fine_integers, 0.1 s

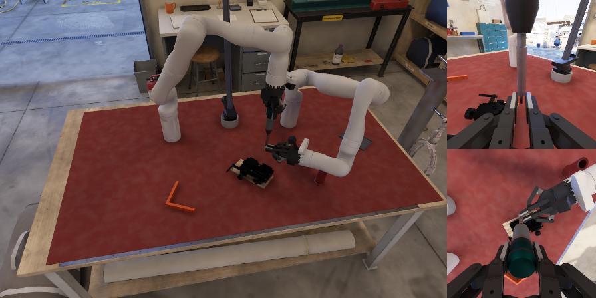R 360 101 341, 1 0 -100, 94 34 1, 34. L 375 117 142, -63 -76 -14, -77 64 0, 12. Camera 1264 -256 1093, -69 12 -71, 17 98 0
35954,10122,34110,17997,25678,78,3351,37459,11750,14243,7423,-15900,6466,1223

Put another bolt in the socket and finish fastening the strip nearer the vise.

35963,10109,34310,18064,25772,144,30,37973,12370,14143,7449,-15898,6473,1200
